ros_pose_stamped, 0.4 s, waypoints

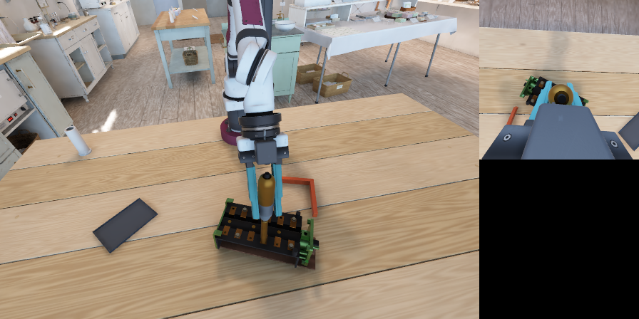R 536 -42 204, 46 -2 -89, -5 -100 0, 29. Camera 762 -117 539, -74 10 -66, 17 98 -4
pose: {position: {x: 0.5357, y: -0.0421, z: 0.2037}, orientation: {x: 0.972, y: -0.026, z: 0.235, w: 0.005}}
gripper: {position: 0.0294}

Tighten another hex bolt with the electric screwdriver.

pose: {position: {x: 0.5402, y: -0.0320, z: 0.2226}, orientation: {x: 0.972, y: -0.026, z: 0.234, w: 0.006}}
gripper: {position: 0.0000}
